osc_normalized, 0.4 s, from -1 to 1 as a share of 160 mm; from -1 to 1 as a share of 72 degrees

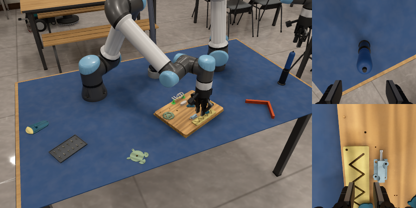R 506 32 76, 1 1 -100, -95 -31 -1, 25. L 405 702 287, 0 0 -100, -87 50 0, 58. Camera 1337 -578 925, -71 31 -63, 40 92 1

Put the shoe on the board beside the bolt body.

[-0.085, -0.544, 0.126, -0.004, 0.006, -0.121, 0.39, -0.002, 0.003, -0.001, 0.000, 0.000, 0.000, -0.36]
